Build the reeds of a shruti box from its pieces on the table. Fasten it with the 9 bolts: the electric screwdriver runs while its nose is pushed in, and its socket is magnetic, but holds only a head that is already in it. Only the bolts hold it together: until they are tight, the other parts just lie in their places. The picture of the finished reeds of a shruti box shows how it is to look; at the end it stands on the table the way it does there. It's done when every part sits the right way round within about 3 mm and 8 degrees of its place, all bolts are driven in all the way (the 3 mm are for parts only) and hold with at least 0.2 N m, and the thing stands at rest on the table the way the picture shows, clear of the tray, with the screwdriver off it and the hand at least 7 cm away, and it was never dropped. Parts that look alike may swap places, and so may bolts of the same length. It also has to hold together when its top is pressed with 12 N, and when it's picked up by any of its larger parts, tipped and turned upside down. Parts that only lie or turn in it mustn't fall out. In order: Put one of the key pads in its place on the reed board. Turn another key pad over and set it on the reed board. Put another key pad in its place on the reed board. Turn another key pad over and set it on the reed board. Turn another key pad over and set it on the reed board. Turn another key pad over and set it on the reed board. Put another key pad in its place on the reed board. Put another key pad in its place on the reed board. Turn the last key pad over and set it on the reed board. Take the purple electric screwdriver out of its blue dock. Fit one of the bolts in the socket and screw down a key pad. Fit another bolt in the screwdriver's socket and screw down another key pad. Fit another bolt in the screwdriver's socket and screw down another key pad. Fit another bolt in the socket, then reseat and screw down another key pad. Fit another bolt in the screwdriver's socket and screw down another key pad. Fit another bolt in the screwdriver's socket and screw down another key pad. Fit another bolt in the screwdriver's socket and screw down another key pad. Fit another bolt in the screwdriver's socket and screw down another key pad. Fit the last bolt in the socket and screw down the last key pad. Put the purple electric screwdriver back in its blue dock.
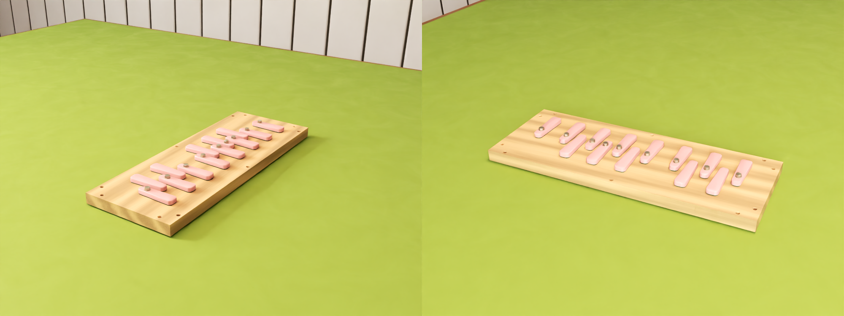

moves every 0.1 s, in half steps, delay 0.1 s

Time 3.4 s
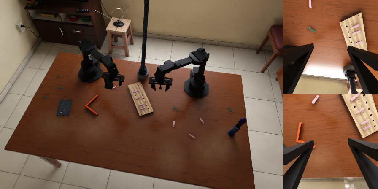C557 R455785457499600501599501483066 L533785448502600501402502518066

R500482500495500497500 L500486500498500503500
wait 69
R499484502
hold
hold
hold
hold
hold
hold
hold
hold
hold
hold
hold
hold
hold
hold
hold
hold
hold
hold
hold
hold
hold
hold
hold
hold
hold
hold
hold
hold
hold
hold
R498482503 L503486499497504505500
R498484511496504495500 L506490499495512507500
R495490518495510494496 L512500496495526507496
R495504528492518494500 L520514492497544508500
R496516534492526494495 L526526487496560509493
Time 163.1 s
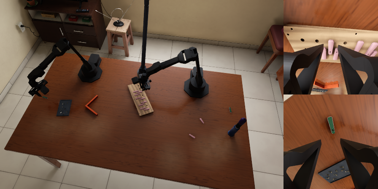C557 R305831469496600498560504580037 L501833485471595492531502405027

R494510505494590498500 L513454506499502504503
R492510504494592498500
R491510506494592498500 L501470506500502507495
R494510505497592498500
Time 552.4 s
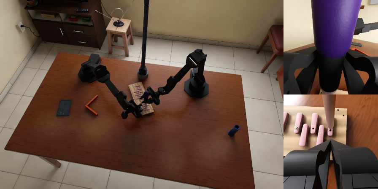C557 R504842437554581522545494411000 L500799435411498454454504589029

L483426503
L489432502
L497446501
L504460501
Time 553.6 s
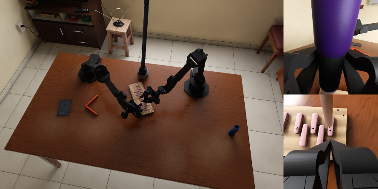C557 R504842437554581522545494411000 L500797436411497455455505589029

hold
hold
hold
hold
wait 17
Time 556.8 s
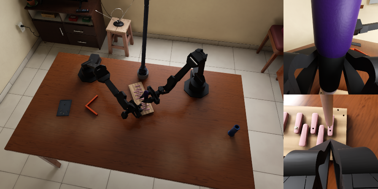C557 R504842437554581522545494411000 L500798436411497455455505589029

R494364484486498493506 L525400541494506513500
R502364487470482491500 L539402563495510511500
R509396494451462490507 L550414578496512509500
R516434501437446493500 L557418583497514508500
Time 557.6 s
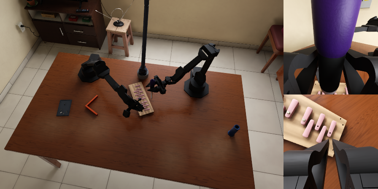C557 R504833438547588508575465443008 L513782454407496463463504593029

R518454505433436502503 L570454575497512508500
R519452508434436503500 L573462570497512508500
R518450510434434503500 L576468567498512506500
R519448511436434505500 L575476564500514507500
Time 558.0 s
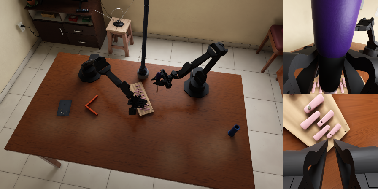C557 R506834439543590495589457487011 L524778465405496469469505595029

R521446512438432506504 L572482562500512507500
R520444514438432509500 L565488554498512506500
R521444515438432509500 L553492546498510506500
R520442516438432509500 L542494534498508506500
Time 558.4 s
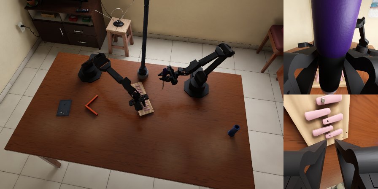C557 R507833441540590483588467535015 L534778474403495475475504597029

R522440518441434508503 L531494526498506506500
R520440516447440507500 L521490519
R520440514454450507500 L513488513
R518442510463460504500
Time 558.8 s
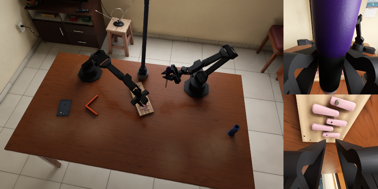C557 R509832443541587473570489570018 L539780478403495478478505597029

R514444507471470500500
R512446504480480498500
R511446502485488494500
R509448501489492495500
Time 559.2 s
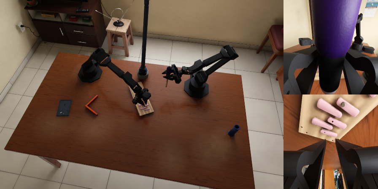C557 R510831444542586469558501581018 L540780478403495478478504597029

L503480502498502506500
hold
R511450502493498493500 L502480501
hold
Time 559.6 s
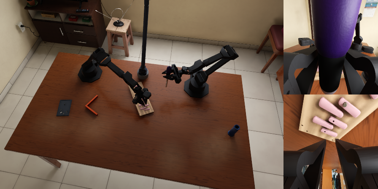C557 R510831444542585469557502582018 L540780479402495479479505598029

hold
hold
hold
hold
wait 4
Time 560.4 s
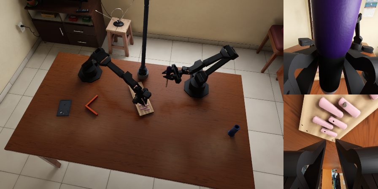C557 R510831444542585469557503582018 L540780479402495479479505598029

hold
hold
hold
hold
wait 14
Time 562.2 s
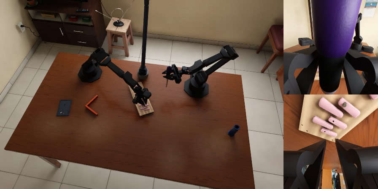C557 R510831445542585469557503582018 L540780479402495479479505598029

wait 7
R510450500494500491504
R511456495497504491500
R512466489502512489500
R514472483515526486500
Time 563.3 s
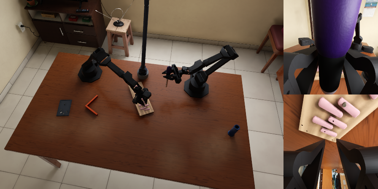C557 R510830444542585469558501581022 L540780479402495479479505598029

R516476480524540483500
R514484476534554479500
R512484472539566478500
R512484472544572479500
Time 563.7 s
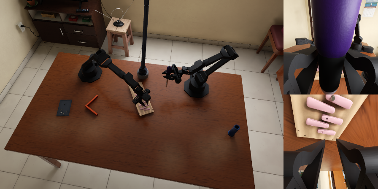C557 R512831443541587473577483561022 L540780479402495479479505598029

R513484475544574479504
R512484479545574480500
R512484479544574482500
R511484481544574482500
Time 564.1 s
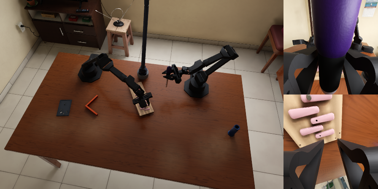C557 R514833441538590480592465518026 L540780479402495479479505598029

R508484481545574485500
R506482485545574485500
R506482487545574487500
R505482489544574489500
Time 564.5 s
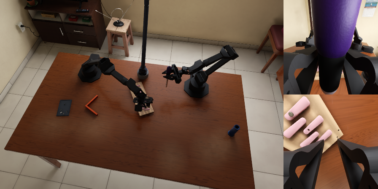C557 R514835440537592489587462468026 L540780479402495479479505598029

R504482491544574492504
R501482491543574493500
R498482492543574493500
R497480493539568496500 L501480498
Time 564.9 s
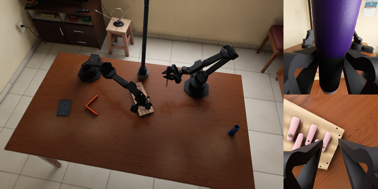C557 R514836441535594499564475427030 L540780479402495479479505598029

R496480495534560497500
R496478495527546497500
R499476494519534496503
R500474493512522496500
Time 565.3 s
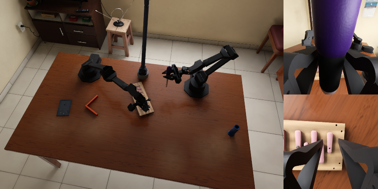C557 R513837441535594506539491409033 L540780479402496479479505598029

R501474491507516497495
hold
hold
hold
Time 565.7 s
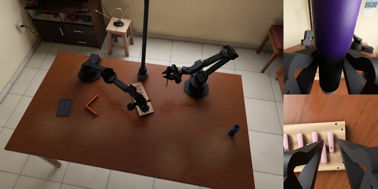C557 R513838441534594508534496406028 L540780479402496479479505598029

hold
hold
hold
hold
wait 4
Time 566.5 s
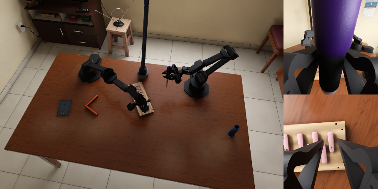C557 R513838441534594508534496406028 L540780479402496479479505598029

hold
hold
hold
hold
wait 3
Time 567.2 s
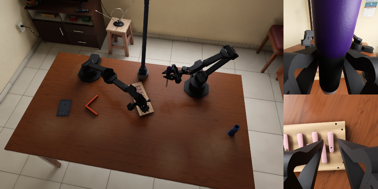C557 R513838441534594508534496406028 L540780479402496479479505598029

R502476489
R502478489
R501480491
R501482491
R500482490
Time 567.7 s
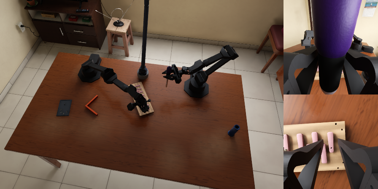C557 R513839441534594508533496406028 L540780479402496479479505598029

R500468490
R501464488
R500466490
hold
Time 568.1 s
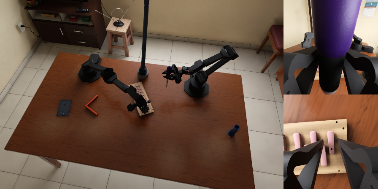C557 R513841441534594508533496406028 L540780479402496479479505598029

hold
hold
hold
hold
R501466488495500494494
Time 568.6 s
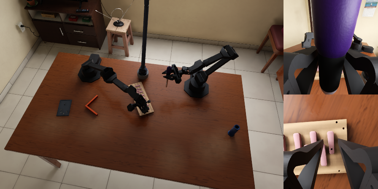C557 R513841441534594508533496406028 L540780479402496479479505598029

hold
R501466488495502494494
R501466488495502494494
hold
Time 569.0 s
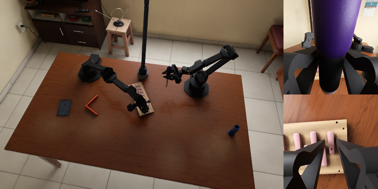C557 R513841441534594508533496406016 L540780479402496479479505598029

R501466488496502495494
hold
R500466490496500495497
hold
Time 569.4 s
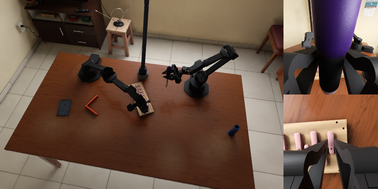C557 R513840441534594508534496406005 L540780479402496479479505598029

R501472488495502494497
hold
R502466489
hold
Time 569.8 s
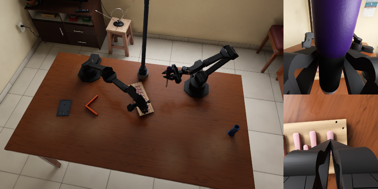C557 R513841441535593508533496406000 L540780479402496479479505598029

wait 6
R500466490
R492458483495500494500
R480452472493500493500
R454450451492500494500
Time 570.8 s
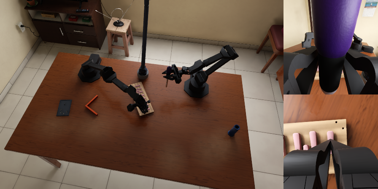C557 R512841441535593508534495406000 L540780479402496479479505598029

R422450427491502496500
R393450409491504499500
R373450403
R365452407491504499500
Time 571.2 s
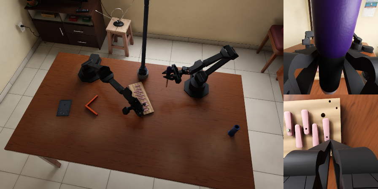C557 R499841431533594508535495406000 L540780479402496479479505598029

R363452418489502498500
R362452429489502498500
R361452438491502499500
R358454446491502499500
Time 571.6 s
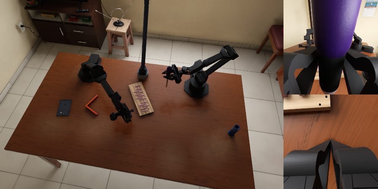C557 R476841420531595506534495406000 L540780479402496479479505598029

R353458452491502499500
R349460462491502499500
R348462471
R348460481493500500500
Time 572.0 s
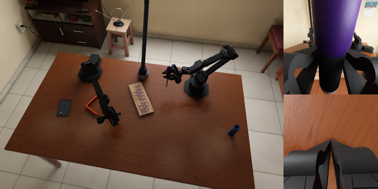C557 R452841415529595506535495406000 L540780479402496479479505598029

R350460489
R349462501
R350466511
R349470522494502498500
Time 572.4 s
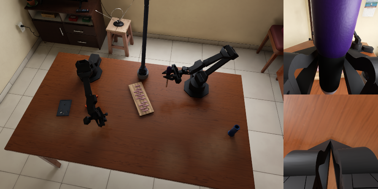C557 R429841416528596507536496407000 L540780479402496479479505598029

R354472533
R358474543
R363474551494502498500
R368476562
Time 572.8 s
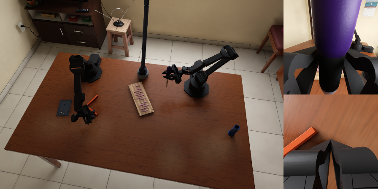C557 R406842423529595507536496407000 L540780479402496479479505598029

R373478568494500498500
R389480569494500498500
R410482564
R432482553496502499500
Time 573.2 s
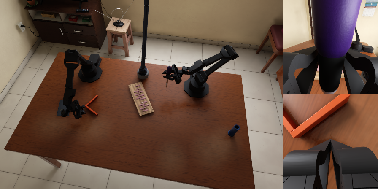C557 R387843434530595508536496407000 L540780479402496479479505598029

R452480538
R468480522
R480480511493500500500
R488480504
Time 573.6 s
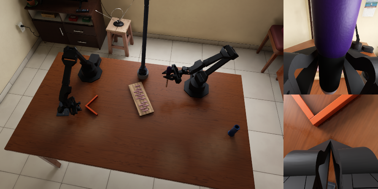C557 R381843440530595509536497407000 L540780479402496479479505598029

hold
R493478495
hold
hold
R496478492494502501528
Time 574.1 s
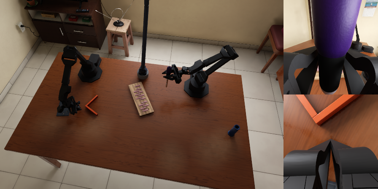C557 R381843441531595509536497407000 L540780479402496479479505598029

hold
hold
hold
hold
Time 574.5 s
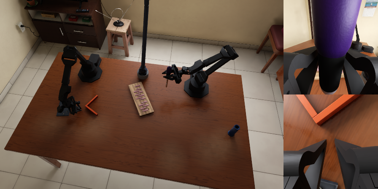C557 R381843441531595509536497407025 L540780479402496479479505598029

hold
hold
hold
hold
hold
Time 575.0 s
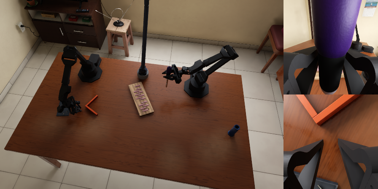C557 R381843441531595509536497407028 L540780479402496479479505598029

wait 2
R496476492
R497466491493500500500
R497452486492500502500
R499438484
R498430482
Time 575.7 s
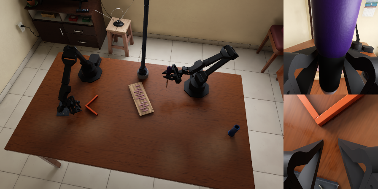C557 R381841441531595509536497407028 L540780479402496479479505598029

R498434482
R500442483
hold
hold
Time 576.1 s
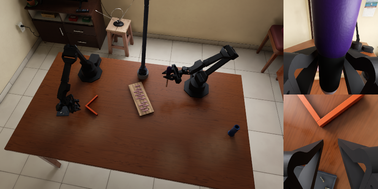C557 R381836441531595509536497407028 L540780479402496479479505598029

hold
hold
hold
hold
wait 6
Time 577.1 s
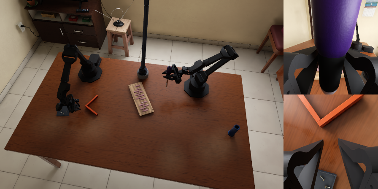C557 R381836441531595509536497407028 L540780479402496479479505598029

hold
hold
hold
hold
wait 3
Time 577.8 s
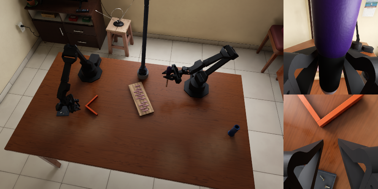C557 R381836441531595509536497407028 L540780479402496479479505598029

hold
R500470486491500503504
R500464486
R500456486
R500444486487492508500
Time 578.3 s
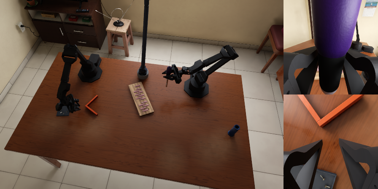C557 R381835441530595509536497407032 L540780479402496479479505598029

R497434483481482516500
R494432484476468527500
R491440484473458535500
R492446483472458537505
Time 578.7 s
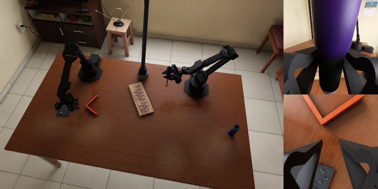C557 R380830440521597507545496411032 L540780479402496479479505598029

R492450483475462533500
R495456487479470527500
R495462489484478520497
R497468491485484514500
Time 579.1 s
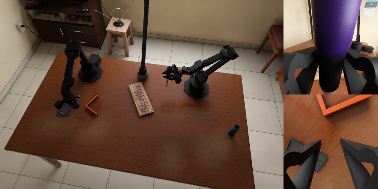C557 R378826438504600499562497422037 L540780479402496479479505598029

R498472492489488509500
R502474494491492506500
hold
hold
